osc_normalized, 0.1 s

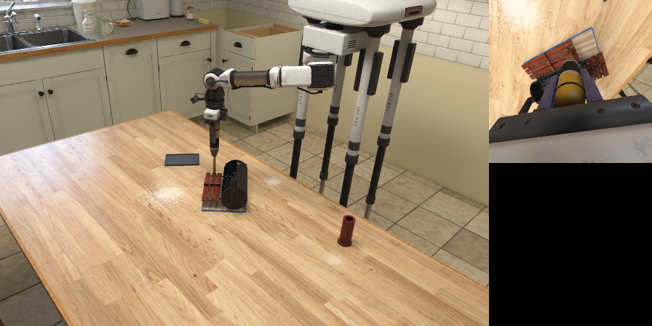R 711 -82 209, 0 0 -100, -82 -57 0, 36. Base. Camera 1571 998 891, -60 -63 -50, -74 67 4

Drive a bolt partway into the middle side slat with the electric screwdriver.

[0.000, 0.000, 0.000, 0.000, 0.000, 0.000, 1.00, 0.000, 0.000, 0.000]
